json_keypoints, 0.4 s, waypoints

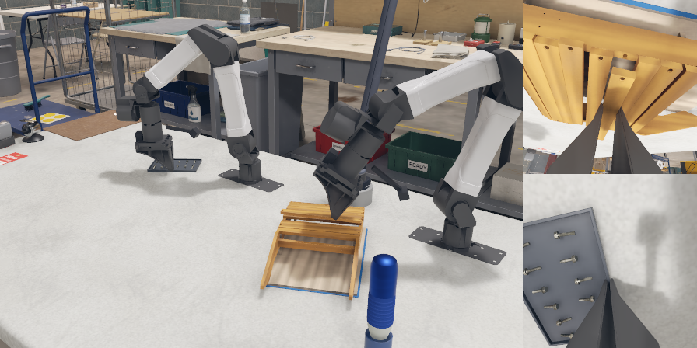R 155 -526 15, -3 1 -100, 83 56 -2, 3. L 238 101 88, 23 -48 -85, 90 43 1, 15. Camera 1151 657 618, -71 -59 -38, -64 77 -2
{"right": {"points": [158.4, -527.1, 135.1, 145.8, -532.5, 15.4, 164.6, -519.8, 15.0]}, "left": {"points": [210.4, 158.0, 189.3, 254.0, 108.2, 87.6, 222.3, 93.2, 87.5]}}

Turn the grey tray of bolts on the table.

{"right": {"points": [160.6, -530.2, 135.1, 148.6, -533.9, 15.4, 166.1, -524.1, 15.0]}, "left": {"points": [210.7, 156.7, 190.1, 252.2, 107.4, 87.7, 224.5, 94.0, 87.6]}}
